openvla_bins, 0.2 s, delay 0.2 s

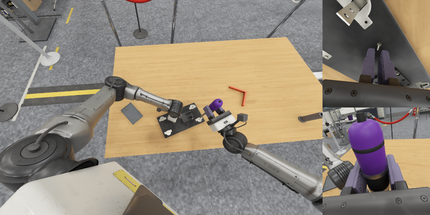R 229 -3 498, -44 -84 30, 90 -41 16, 36. L 86 72 746, 5 39 92, 45 -83 32, 10. Base. Head 34 68. Camera 1514, 0 -37 -93

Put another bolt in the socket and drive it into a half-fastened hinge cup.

128 128 128 128 128 128 1 128 129 131 128 128 128 28 128 128 128 128 128
